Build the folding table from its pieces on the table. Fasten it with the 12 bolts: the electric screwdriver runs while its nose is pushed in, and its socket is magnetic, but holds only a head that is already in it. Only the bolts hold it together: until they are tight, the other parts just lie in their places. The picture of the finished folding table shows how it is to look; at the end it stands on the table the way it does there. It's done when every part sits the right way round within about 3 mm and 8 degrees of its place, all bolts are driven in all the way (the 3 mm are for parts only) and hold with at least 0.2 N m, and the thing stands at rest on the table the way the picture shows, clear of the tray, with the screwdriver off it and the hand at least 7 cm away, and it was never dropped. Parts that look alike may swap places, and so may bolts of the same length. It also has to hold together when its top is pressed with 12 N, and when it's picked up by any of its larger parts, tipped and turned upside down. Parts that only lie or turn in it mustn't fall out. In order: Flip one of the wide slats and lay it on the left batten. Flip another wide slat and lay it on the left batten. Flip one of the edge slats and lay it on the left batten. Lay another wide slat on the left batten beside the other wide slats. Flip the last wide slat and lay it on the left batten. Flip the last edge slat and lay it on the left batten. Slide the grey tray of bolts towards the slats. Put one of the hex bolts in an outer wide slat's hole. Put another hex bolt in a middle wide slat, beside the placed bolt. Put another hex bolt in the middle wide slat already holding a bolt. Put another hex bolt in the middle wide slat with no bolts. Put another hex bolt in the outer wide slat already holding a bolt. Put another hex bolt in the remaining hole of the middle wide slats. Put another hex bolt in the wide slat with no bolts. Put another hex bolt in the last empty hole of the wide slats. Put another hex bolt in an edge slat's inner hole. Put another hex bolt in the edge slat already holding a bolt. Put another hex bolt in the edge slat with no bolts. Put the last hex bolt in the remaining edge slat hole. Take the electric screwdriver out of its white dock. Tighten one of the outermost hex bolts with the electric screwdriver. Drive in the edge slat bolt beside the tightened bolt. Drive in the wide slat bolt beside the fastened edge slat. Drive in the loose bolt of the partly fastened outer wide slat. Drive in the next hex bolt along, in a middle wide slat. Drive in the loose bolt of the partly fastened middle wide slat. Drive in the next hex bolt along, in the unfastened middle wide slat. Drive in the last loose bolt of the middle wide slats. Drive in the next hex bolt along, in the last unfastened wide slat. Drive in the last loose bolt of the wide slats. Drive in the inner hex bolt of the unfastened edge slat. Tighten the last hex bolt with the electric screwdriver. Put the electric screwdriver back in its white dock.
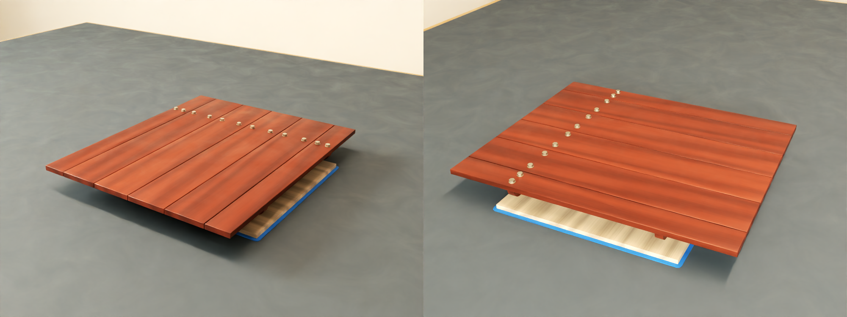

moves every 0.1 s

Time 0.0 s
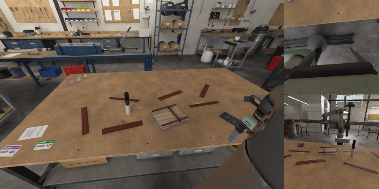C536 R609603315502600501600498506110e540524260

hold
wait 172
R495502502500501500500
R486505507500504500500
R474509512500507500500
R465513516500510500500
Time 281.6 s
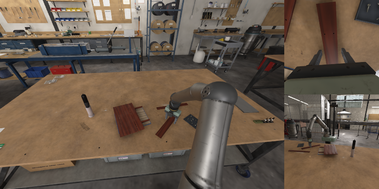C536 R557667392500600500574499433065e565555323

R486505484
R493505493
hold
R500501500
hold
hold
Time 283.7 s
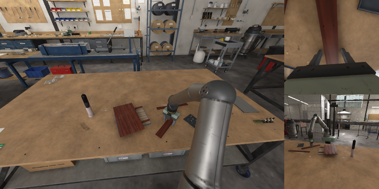C536 R555669389501600499574499433065e562553322

hold
R500500500500500500493
hold
R500500500500500500493
hold
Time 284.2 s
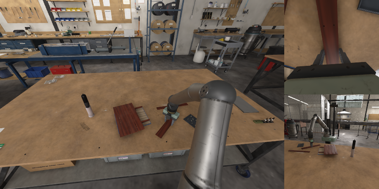C536 R555669389501600499574499433047e562553322

R500500500500500500493
hold
R500495500
R499484500500499500504
R496471501500498500500
R490461504500495500500e498486485
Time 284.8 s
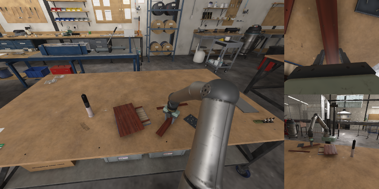C536 R554662389501600499575499434047e561550319

R480460507500490500500
R471467510500485501500
R463480512500480501500
R459491513500478500500
R455498514500477500500
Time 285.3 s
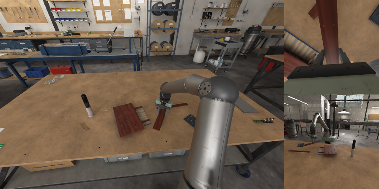C536 R537647395501600500592499460047e557548318

R455501515500476500500
R455501515500476500500
R456501515500477500500
R456502514500477500500e487518520
R456503513500477500500
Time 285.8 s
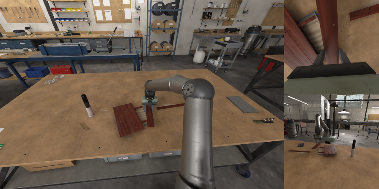C536 R511648403501600500600499504047e549556329

R459508511501479501500
R465516509501482501500
R476521507500487500500
R488521504500494500500
R497516501
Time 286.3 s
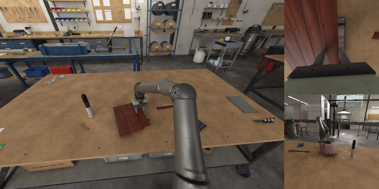C536 R495657408501600500595499532047e541565338

R500509500
R500505500
hold
R501501500
hold
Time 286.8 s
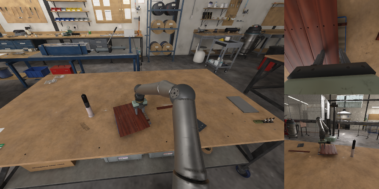C536 R495659408501600500595499532047e541567338

hold
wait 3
R500500500501499500500
hold
hold
hold
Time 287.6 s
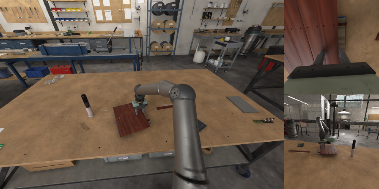C536 R495660408501600501594499533047e541566338

hold
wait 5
R500501501
R501501501
R501502501
R501502500500500500514
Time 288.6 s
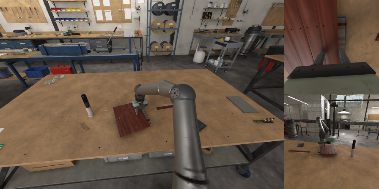C536 R495660408501600501594499533047e541567339

R500502500500500500511
hold
hold
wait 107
R500500500
R501493497501500500500
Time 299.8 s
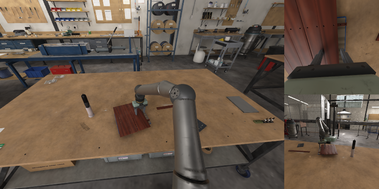C536 R495660408501600501594499533058e542567338

R503485493502500501500
R505486484506500502500
R506495474509500503500e515470474
R507499468510500504500
R508500468511500504500
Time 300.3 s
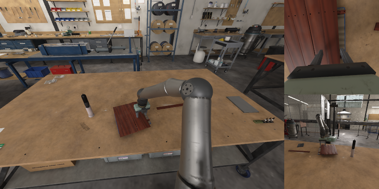C536 R499656395495599515594499533058e547553327

R507500468511500505500
R507500469511500505500
R507502470511500504500
R506502469510500504500
R505501474508500503500
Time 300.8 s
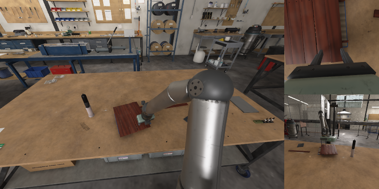C536 R503656377488593535595500533058e544538309

R504500481507500502500
R501500489504500502500
hold
hold
hold
hold
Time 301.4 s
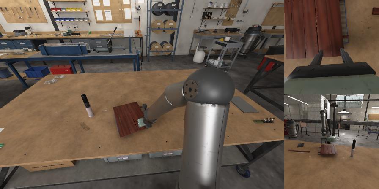C536 R503656373485591540594501533058e538534303

hold
hold
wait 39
R499500504499500499506
R497499513496500499500
R495498523493500499500
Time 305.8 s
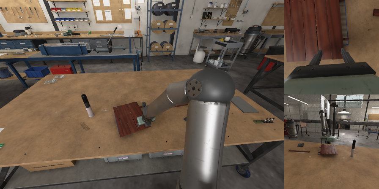C536 R502656377487592536595501533064e541536306

R494495532490500499500e532524531
R492495535489499499500
R492496536489499499500
R490497535489499499500
R490496535489499499500
